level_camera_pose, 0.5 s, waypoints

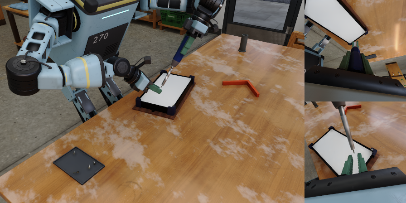R 20 548 932, 70 64 31, 40 0 -92, 16. L 117 395 974, -48 85 -21, 19 -13 -97, 30. Base. Camera 645, 0 55 84, 100 0 0
R505637483570564531540500408016 L529599494452585479519487403030 B500500500

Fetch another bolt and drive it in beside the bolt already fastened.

R506648484570564531540500408016 L525599485469594486521492403000
